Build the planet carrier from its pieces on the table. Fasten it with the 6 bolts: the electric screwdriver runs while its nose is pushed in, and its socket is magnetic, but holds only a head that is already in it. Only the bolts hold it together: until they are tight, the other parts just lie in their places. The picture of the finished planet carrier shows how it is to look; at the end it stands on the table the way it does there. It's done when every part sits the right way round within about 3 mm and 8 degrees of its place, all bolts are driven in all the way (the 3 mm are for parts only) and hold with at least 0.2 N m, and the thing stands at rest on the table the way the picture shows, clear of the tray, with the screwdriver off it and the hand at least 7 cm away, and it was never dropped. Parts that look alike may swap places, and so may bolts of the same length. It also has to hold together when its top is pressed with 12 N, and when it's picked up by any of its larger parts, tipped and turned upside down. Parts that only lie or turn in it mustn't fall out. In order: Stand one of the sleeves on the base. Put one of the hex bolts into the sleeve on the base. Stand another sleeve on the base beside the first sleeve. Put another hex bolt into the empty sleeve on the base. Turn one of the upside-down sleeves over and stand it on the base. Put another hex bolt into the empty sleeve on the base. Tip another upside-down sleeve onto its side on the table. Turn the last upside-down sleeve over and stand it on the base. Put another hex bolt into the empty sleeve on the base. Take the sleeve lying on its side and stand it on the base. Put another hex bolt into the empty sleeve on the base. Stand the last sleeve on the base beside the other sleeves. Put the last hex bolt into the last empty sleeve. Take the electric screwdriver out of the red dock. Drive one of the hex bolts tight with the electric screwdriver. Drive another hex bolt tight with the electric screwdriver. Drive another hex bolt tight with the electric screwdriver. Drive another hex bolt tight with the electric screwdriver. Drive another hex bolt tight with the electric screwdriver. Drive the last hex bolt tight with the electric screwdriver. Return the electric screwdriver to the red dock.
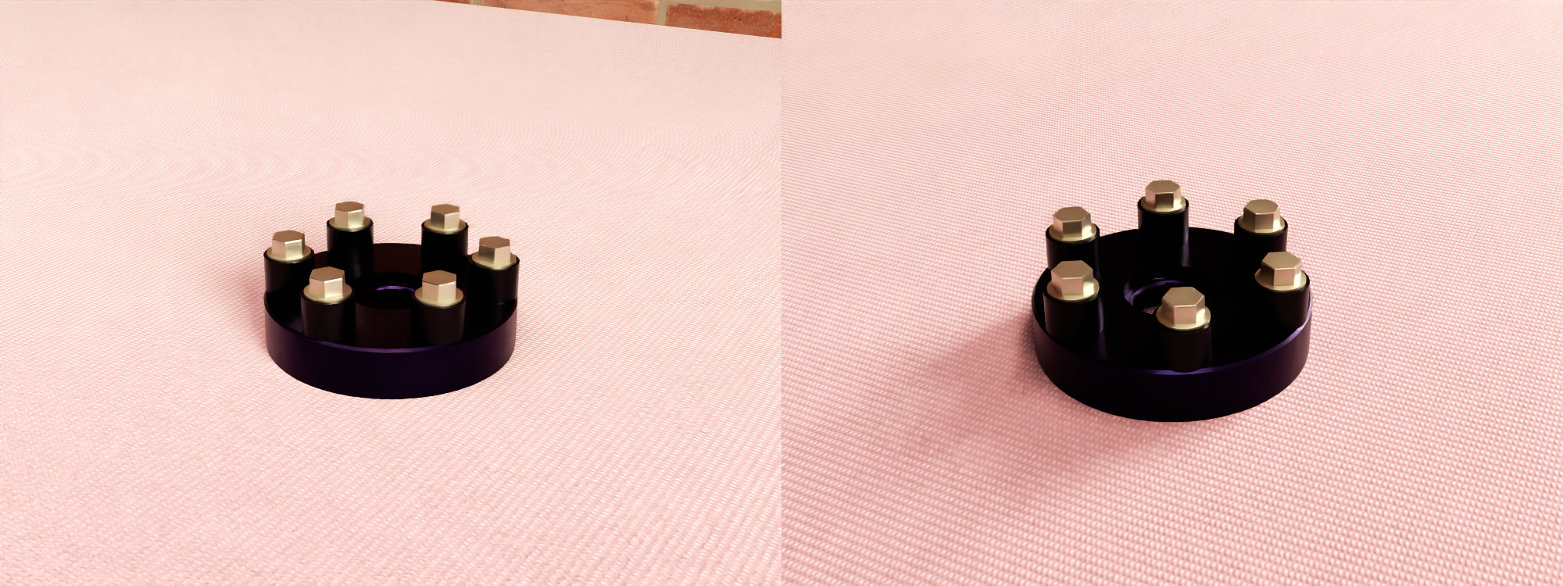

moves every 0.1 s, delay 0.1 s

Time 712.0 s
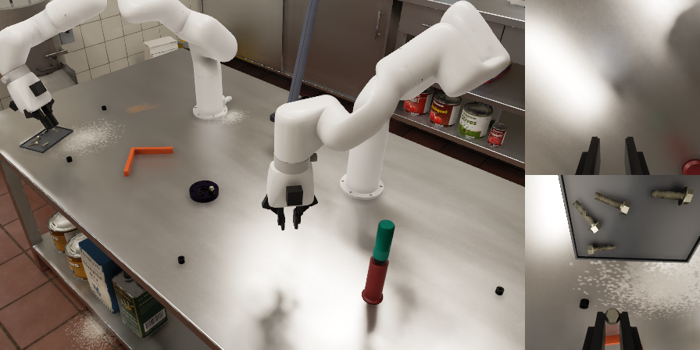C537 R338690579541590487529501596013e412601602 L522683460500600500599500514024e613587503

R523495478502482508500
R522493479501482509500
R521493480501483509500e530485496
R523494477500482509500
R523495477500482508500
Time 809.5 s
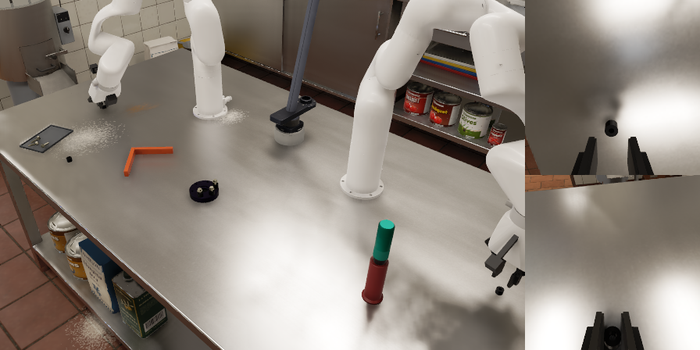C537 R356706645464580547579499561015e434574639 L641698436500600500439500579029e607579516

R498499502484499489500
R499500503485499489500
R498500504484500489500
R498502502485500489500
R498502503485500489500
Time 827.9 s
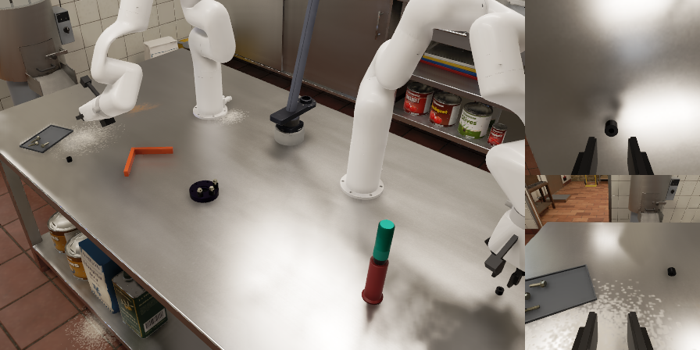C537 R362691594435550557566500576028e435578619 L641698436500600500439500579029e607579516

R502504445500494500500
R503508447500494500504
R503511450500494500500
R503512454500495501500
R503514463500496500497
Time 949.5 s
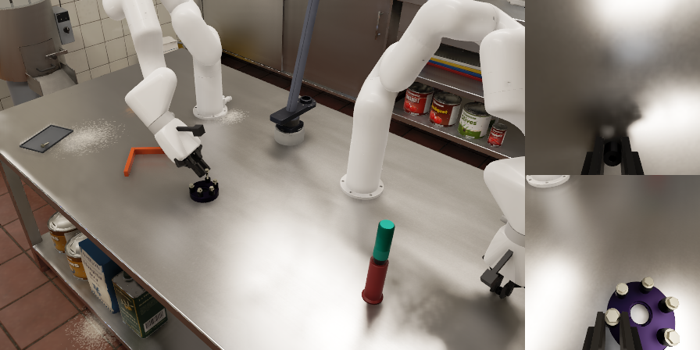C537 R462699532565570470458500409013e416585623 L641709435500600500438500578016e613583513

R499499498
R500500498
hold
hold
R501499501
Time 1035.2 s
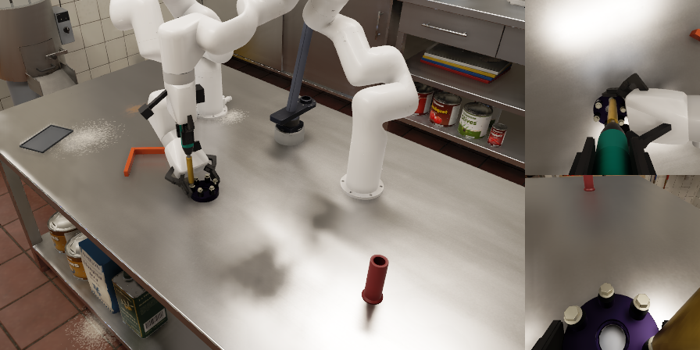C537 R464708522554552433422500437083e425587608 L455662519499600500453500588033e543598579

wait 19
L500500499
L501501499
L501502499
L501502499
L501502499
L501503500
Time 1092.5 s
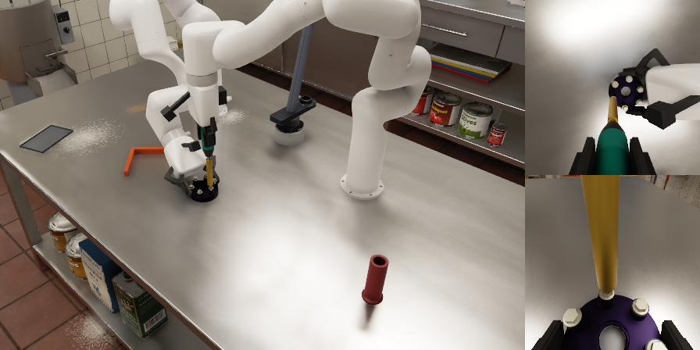C537 R464708522554551433422500437083e425587608 L469662516500600500453500588033e573573516

hold
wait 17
L500500500
L501502500
L501503500
L501504500
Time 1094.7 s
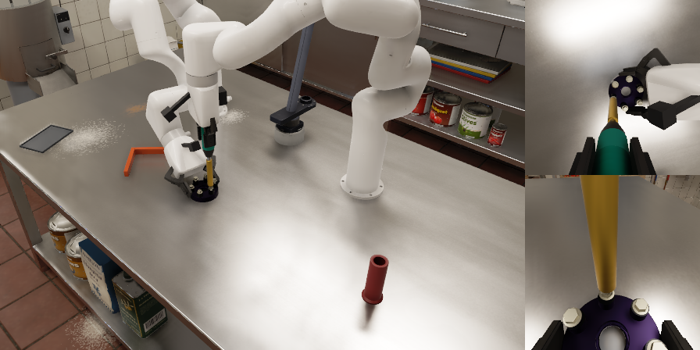C537 R464708522554551433422500437083e425587608 L470663516500600500453500588033e573573517

L500503500
L500503500e499501498
L499501500
L500501500
L501502501
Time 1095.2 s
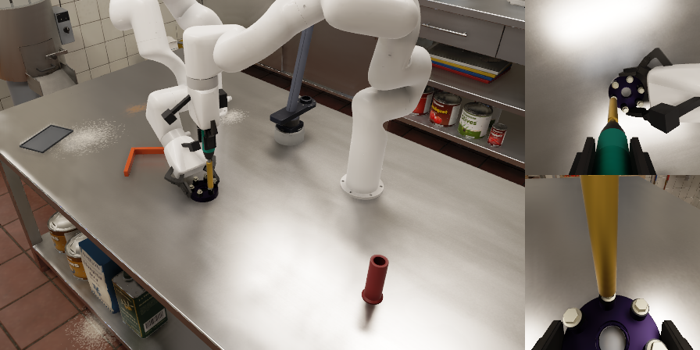C537 R464708522554551433422500437083e425587608 L470664516499600500453499588033e572573516

hold
L502502500
L502503500
hold
L503503500
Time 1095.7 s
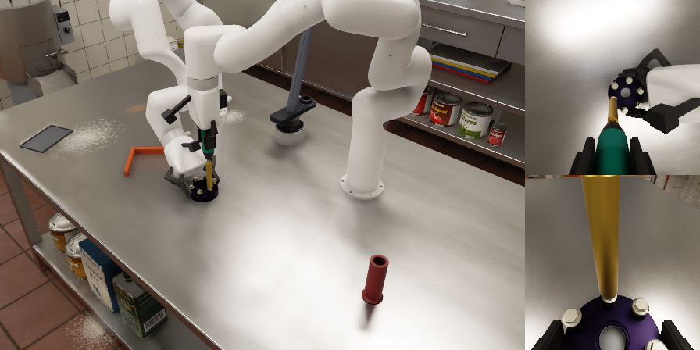C537 R464708522554551433422500437083e425587608 L469664516499600500453499588033e573573516

hold
hold
hold
hold
hold
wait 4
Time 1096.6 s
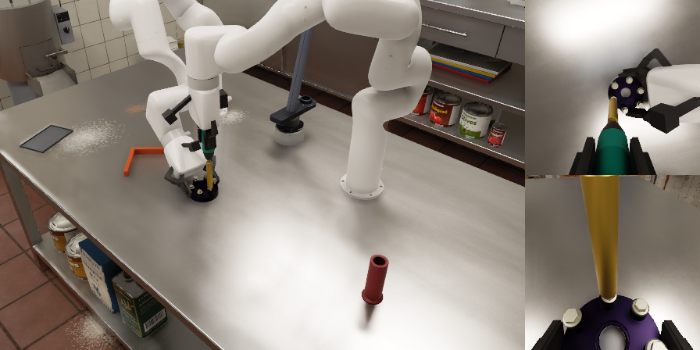C537 R464708522554551433422500437083e425587608 L470664516499600500453499588033e573573515

hold
hold
hold
hold
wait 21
L502501500
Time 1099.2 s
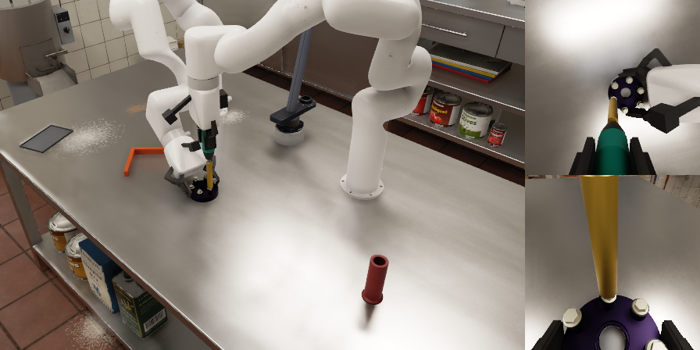C537 R464708522554551433422500437083e425587608 L470664516499600500453499588033e573573515

L502498500
L501496500
L499494500
L497494500
L498496500
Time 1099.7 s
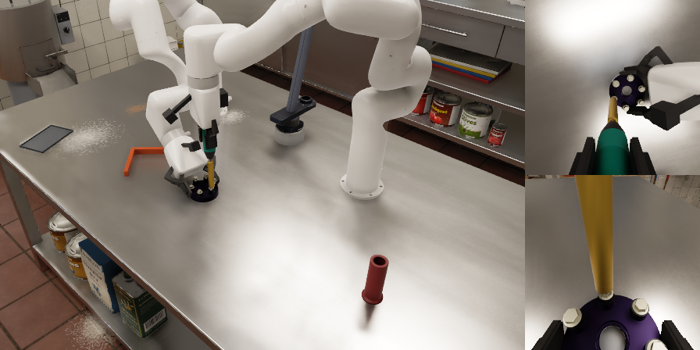C537 R464708522554551433422500437083e425587608 L470663516500600500453500588033e573573516

hold
hold
hold
hold
hold
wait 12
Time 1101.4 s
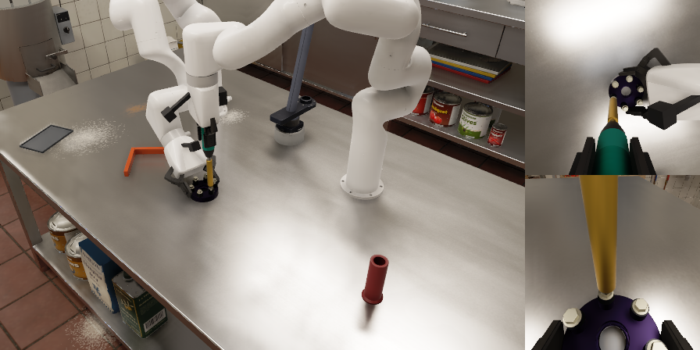C537 R464708522554551433422500437083e425587608 L470663516500600500453500588033e573573516

hold
hold
hold
hold
hold
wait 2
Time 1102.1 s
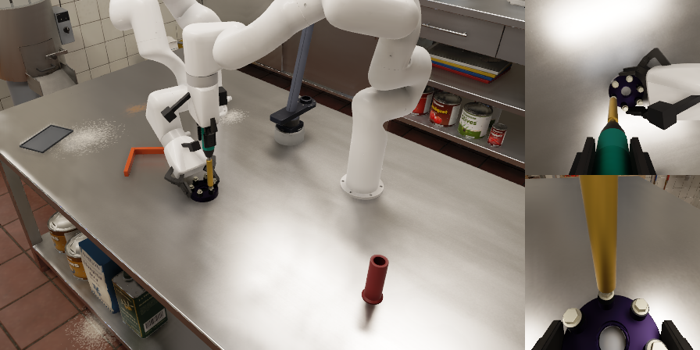C537 R464708522554551433422500437083e425587608 L470663516500600500453500588033e573573516

hold
hold
hold
hold
hold
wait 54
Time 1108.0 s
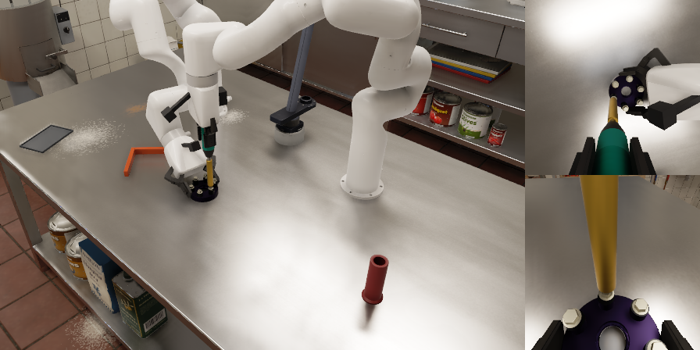C537 R464708522554551433422500437083e425587608 L470663516500600500453500588033e573573516

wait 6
L500500500
L500501501
L501503501
L500502501
L500502500
hold
L500501500
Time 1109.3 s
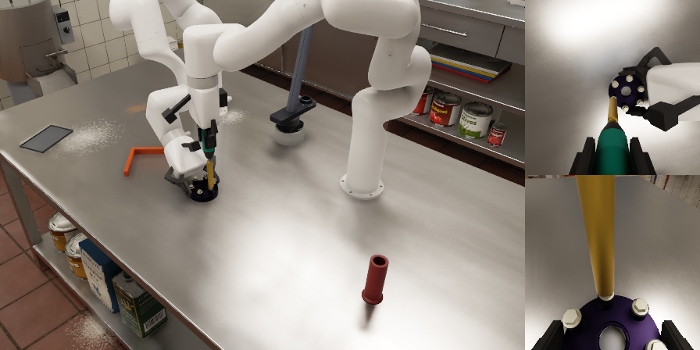C537 R464708522554551433422500437083e425587608 L470664516500600500453500588033e572573517

L500501500
L501502500
hold
hold
L502502500
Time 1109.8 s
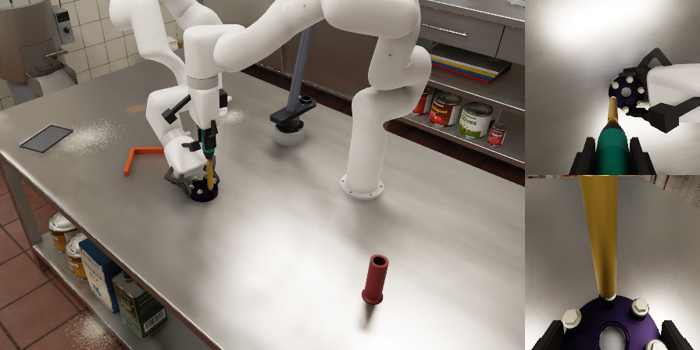C537 R464708522554551433422500437083e425587608 L470664516499600500453500588033e572573517

hold
L502503500
hold
hold
hold
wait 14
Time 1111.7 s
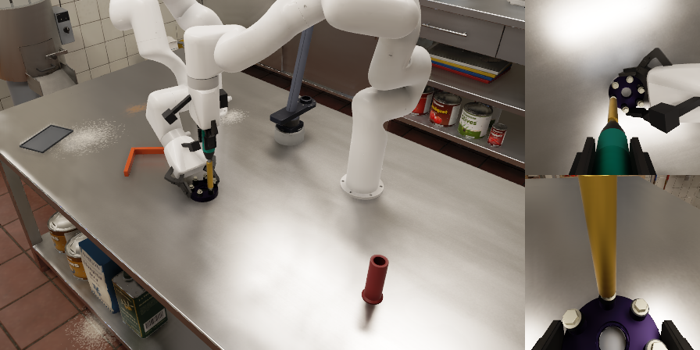C537 R464708522554551433422500437083e425587608 L470664516499600500453500588033e573573516

hold
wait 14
L501502500
L501500500
L500497500
L500495499
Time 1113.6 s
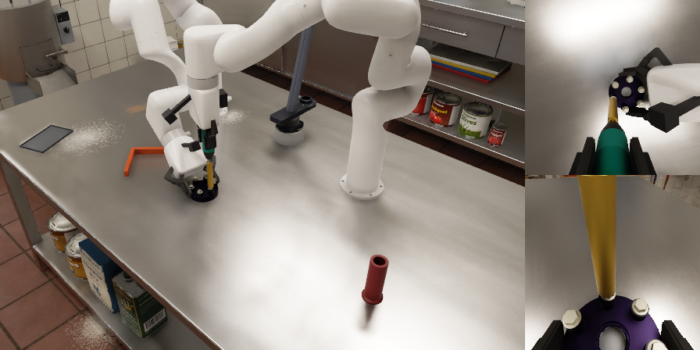C537 R464708522554551433422500437083e425587608 L470664516499600500453500588033e573573516

L498492499
L498494499
hold
hold
hold
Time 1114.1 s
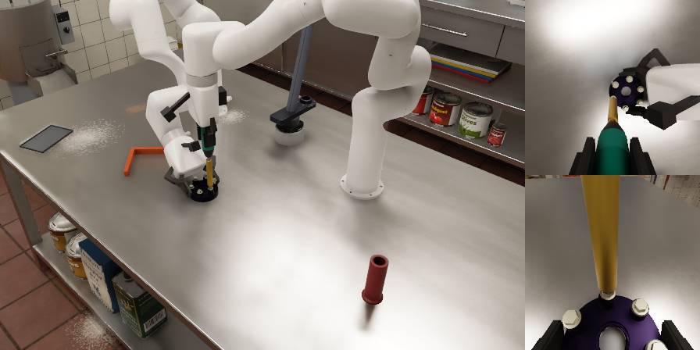C537 R464708522554551433422500437083e425587608 L469662516500600500453500588033e573573517

hold
hold
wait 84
L499501500
L499502500
L500503500
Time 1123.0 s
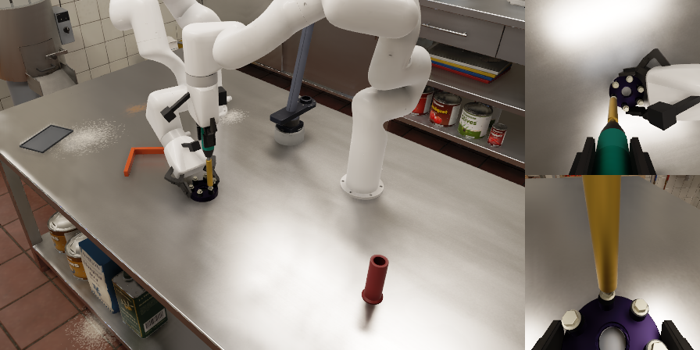C537 R464708522554551433422500437083e425587608 L469663516500600500453500588033e572573517

L500502500
L500502500
hold
L501501500
L501502500
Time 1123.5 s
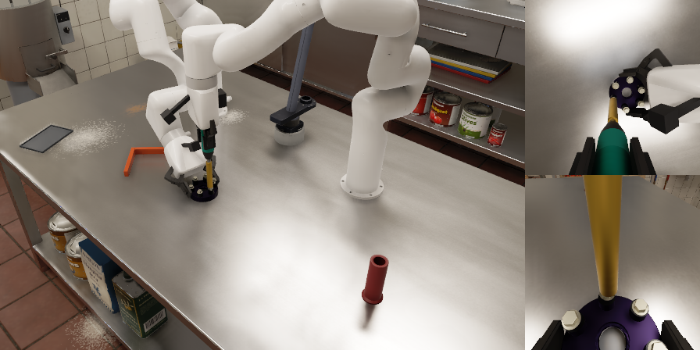C537 R464708522554551433422500437083e425587608 L469664516500600500453500588033e572573518

hold
L501502501
L501502501
L502503501
L502503501
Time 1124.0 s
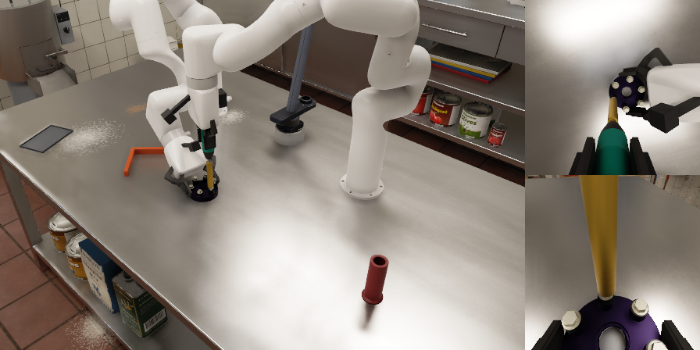C537 R464708522554551433422500437083e425587608 L469664516500600500453500588033e572573518

hold
hold
L501502500
hold
hold
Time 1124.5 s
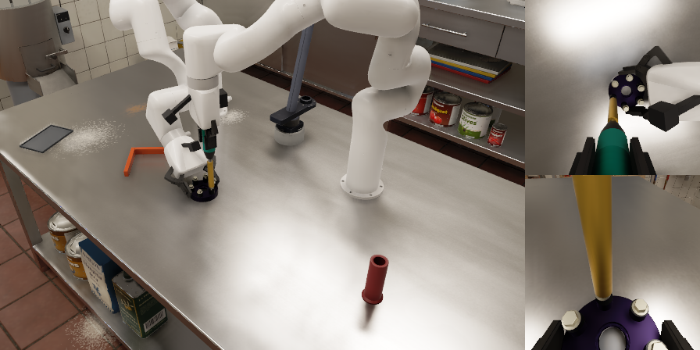C537 R464708522554551433422500437083e425587608 L470664517500600501453500588033e572573517

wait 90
L501503499
L501504499
L502504499
hold
hold
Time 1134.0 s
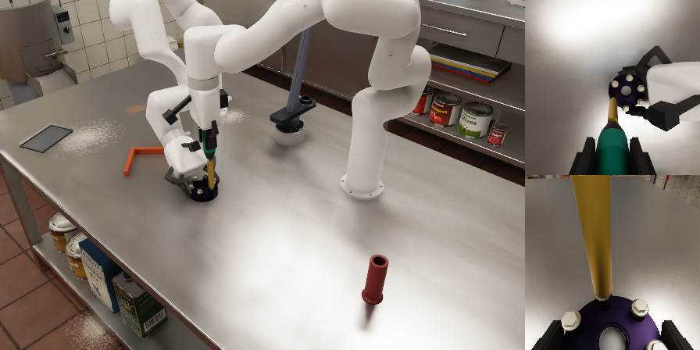C537 R464708522554551433422500437083e425587608 L470664517500600501453499588033e573573517

L502504499
hold
L501505499
hold
hold
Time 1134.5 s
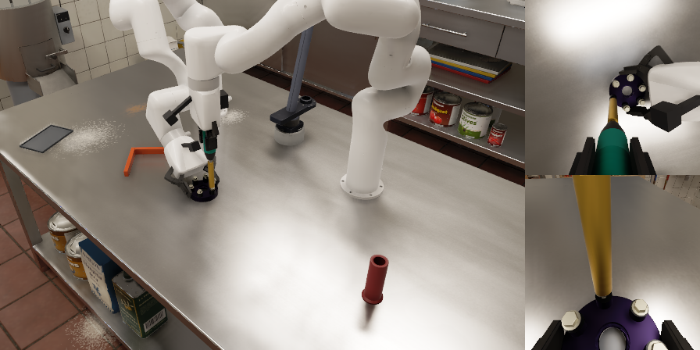C537 R464708522554551433422500437083e425587608 L470665516500600500453500588033e573573517

hold
hold
L501503500
hold
L502504500
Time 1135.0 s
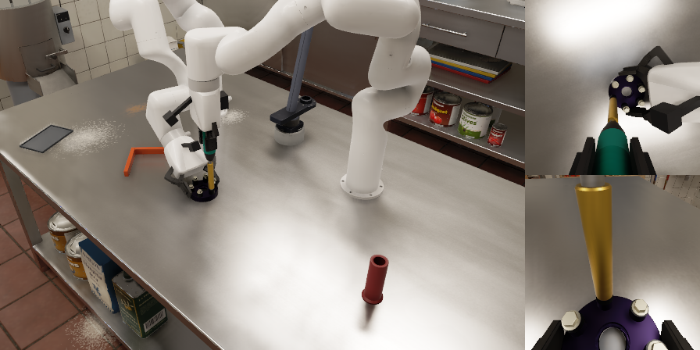C537 R464708522554551433422500437083e425587608 L470666516499600501453499588033e573573517

hold
L502504500
hold
L501504500
hold
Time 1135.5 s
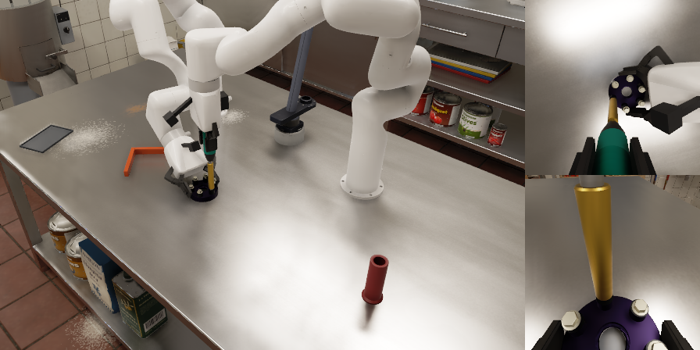C537 R464708522554551433422500437083e425587608 L470666517499600501453499588033e573573517

hold
hold
Le497495537
hold
hold
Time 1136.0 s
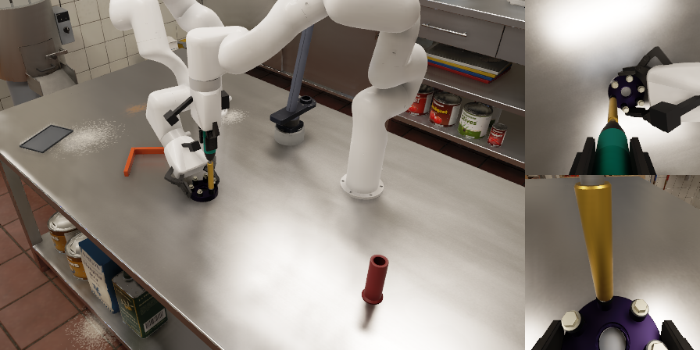C537 R464708522554551433422500437083e425587608 L470665516498600501453498588033e573572520

hold
hold
hold
hold
hold
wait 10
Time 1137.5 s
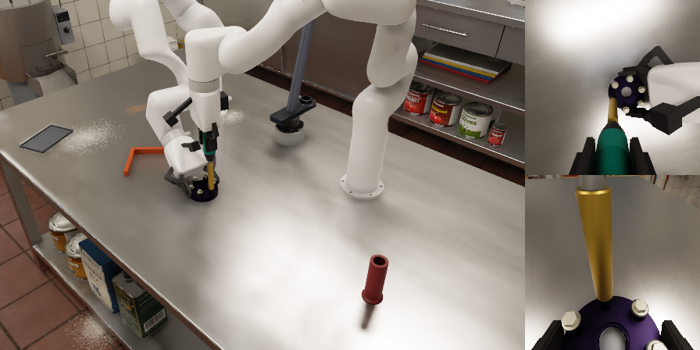C537 R464708522554551433422500437083e425587608 L470666517499600501453499588033e572572526

hold
hold
hold
hold
hold
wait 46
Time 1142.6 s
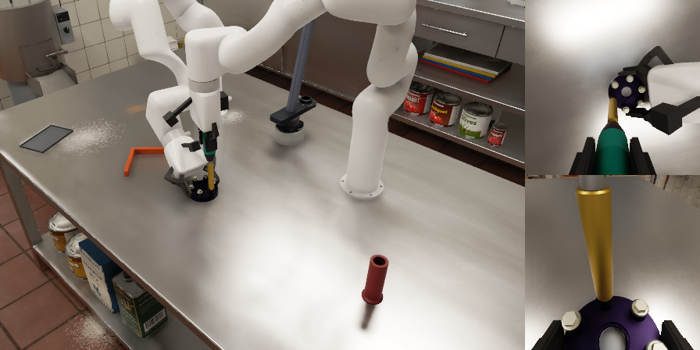C537 R464708522554551433422500437083e425587608 L470666517499600501453499588032e572572526

hold
hold
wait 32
L502504500
L503505499
L504506499
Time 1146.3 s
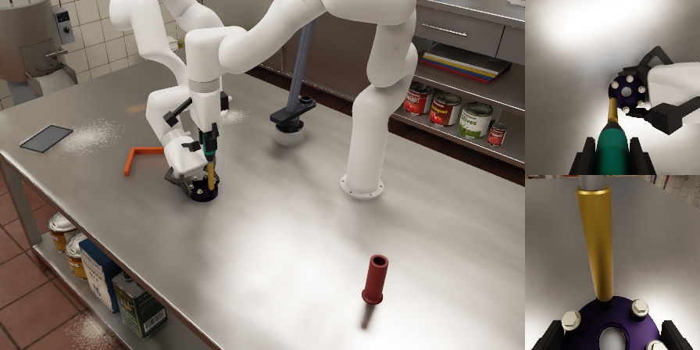C537 R464708522554551433422500437083e425587608 L470666517499600501453499588032e572572526

hold
L503506500
L503506500
L503506500
L503506499
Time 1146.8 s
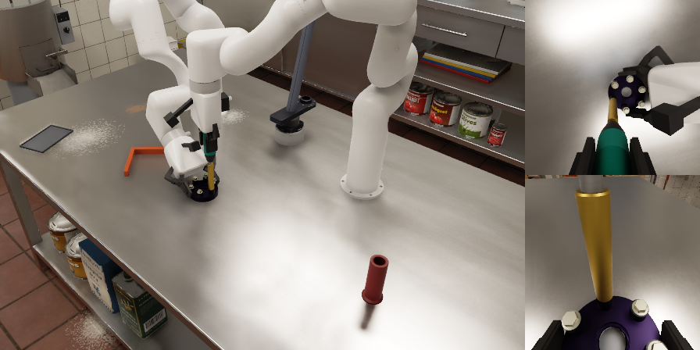C537 R464708522554551433422500437083e425587608 L470667517498600501453499588032e572572526

L503507499
hold
hold
L503506500
L503507500
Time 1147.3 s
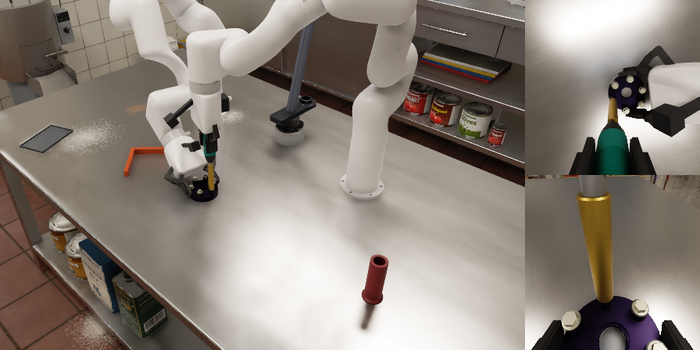C537 R464708522554551433422500437083e425587608 L470667516498600501453498588032e572572526

hold
hold
L503507500
hold
hold
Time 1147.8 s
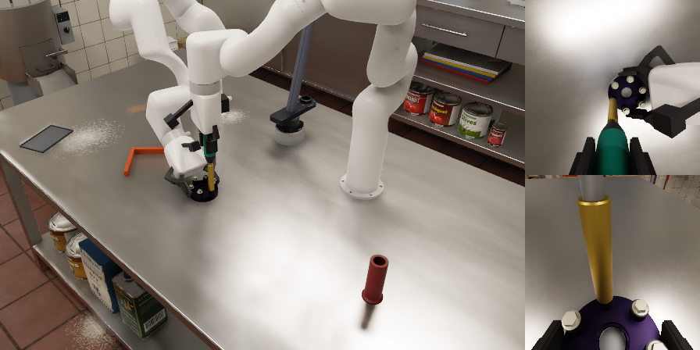C537 R464708522554551433422500437083e425587608 L470668517498600501453499588032e572572526

hold
L504507499
hold
hold
L503507499
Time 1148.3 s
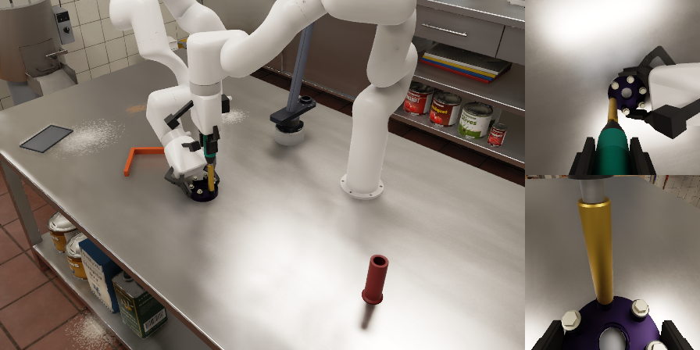C537 R464708522554551433422500437083e425587608 L470668517498600501453498588033e572572526

hold
hold
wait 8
L504508500
hold
hold
